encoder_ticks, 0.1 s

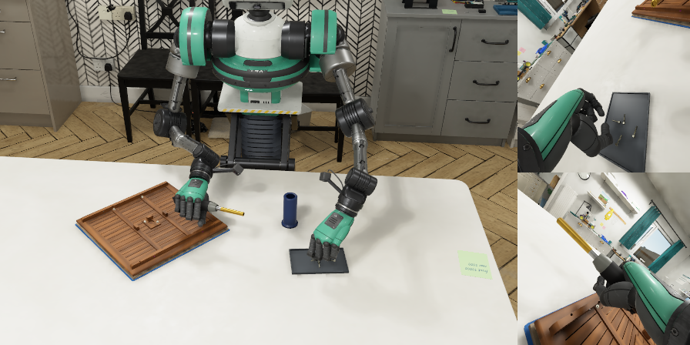R joints 21 17 -31 101 -27 -53 52, 605 -133 50, 51 -8 -86, 85 -9 51, 0, tips 36 65 103, 20 37 70, 6 35 71, -9 30 69, -21 29 68. L joints 61 19 -25 44 57 -65 -45, 684 220 38, -1 0 -100, -73 68 1, 6, tips 18 -32 107, 18 -61 108, 6 -44 74, -10 -41 66, -21 -39 59. Torso joints 232. Base. Camera 1855 156 1027, -84 -7 -53, -9 100 0
2285,2247,1696,3199,1740,1442,2635,0,36,65,103,20,37,70,6,35,71,-9,30,69,-21,29,68,2746,2263,1759,2553,2692,1304,1541,6,18,-32,107,18,-61,108,6,-44,74,-10,-41,66,-21,-39,59,232,0,0,2048

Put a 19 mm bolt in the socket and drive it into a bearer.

2286,2247,1697,3201,1744,1440,2633,0,34,72,98,20,45,53,5,44,53,-11,41,46,-23,41,44,2743,2261,1759,2548,2692,1310,1537,6,18,-32,107,18,-62,108,6,-44,74,-10,-41,66,-21,-39,59,232,0,0,2048
